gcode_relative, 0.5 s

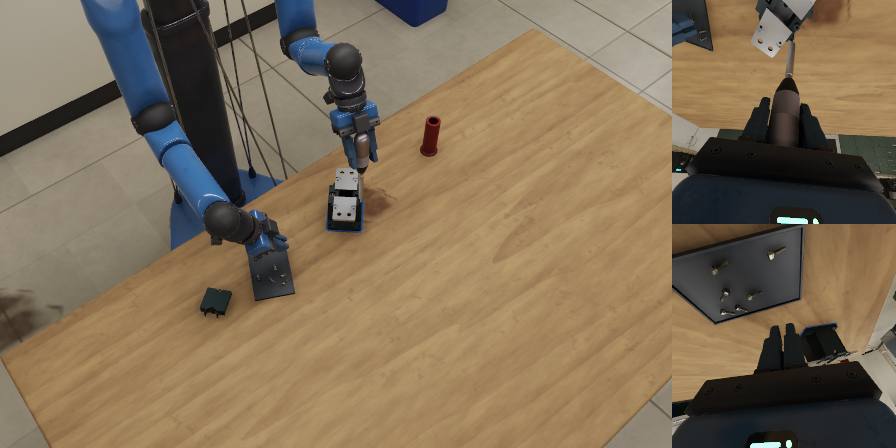R 485 -133 72, 7 55 -84, -90 40 18, 8. L 526 81 252, 46 -12 -88, 26 97 0, 39. Base. Camera 1242 -577 1359, -45 37 -81, 64 77 -1

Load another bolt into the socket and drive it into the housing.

T1 G91 G1 X-2.6 Y-7.7 Z-4.7 A-16.4 B-8.7 C32.9 S9.2
T2 G91 G1 X0.0 Y0.0 Z0.0 A0.0 B0.0 C0.0 S1.0
